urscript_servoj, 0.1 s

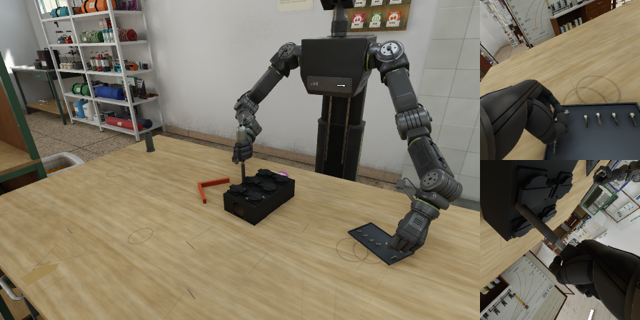R joints 35 31 -50 91 -11 -24 -36, 665 -123 186, 96 -26 -10, 24 96 -16, 0, tips 30 54 86, 16 29 61, 5 26 63, -7 22 59, -17 23 59. L joints 42 27 -2 36 57 -55 -28, 634 384 29, 0 -35 -94, -100 1 0, 0, tips 15 -33 90, 16 -45 92, 5 -37 57, -8 -35 50, -18 -34 45. Torso joints 752. Base. Camera 1338 426 577, -72 -55 -42, -59 81 -5
servoj([0.6049, 0.5439, -0.8742, 1.5950, -0.1929, -0.4119, -0.6341]) # right
rq_move(255) # right
set_thumb([0.030, 0.054, 0.086]) # right
set_index([0.016, 0.029, 0.061]) # right
set_middle([0.005, 0.026, 0.063]) # right
set_ring([-0.007, 0.022, 0.059]) # right
set_little([-0.017, 0.023, 0.059]) # right
servoj([0.7272, 0.4657, -0.0337, 0.6213, 0.9869, -0.9526, -0.4954]) # left
rq_move(255) # left
set_thumb([0.015, -0.033, 0.090]) # left
set_index([0.016, -0.045, 0.092]) # left
set_middle([0.005, -0.037, 0.057]) # left
set_ring([-0.008, -0.035, 0.050]) # left
set_little([-0.018, -0.034, 0.045]) # left
set_torso([0.752])
set_base([0.000, 0.000, 0.0000])

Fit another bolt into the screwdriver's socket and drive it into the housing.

servoj([0.6069, 0.5456, -0.8764, 1.5969, -0.1876, -0.4146, -0.6339]) # right
set_thumb([0.028, 0.055, 0.086]) # right
set_index([0.016, 0.036, 0.044]) # right
set_middle([0.005, 0.038, 0.047]) # right
set_ring([-0.008, 0.037, 0.045]) # right
set_little([-0.019, 0.035, 0.037]) # right
servoj([0.7264, 0.4660, -0.0339, 0.6229, 0.9870, -0.9529, -0.4943]) # left
set_thumb([0.015, -0.035, 0.089]) # left
set_index([0.016, -0.042, 0.091]) # left
set_ring([-0.008, -0.036, 0.049]) # left
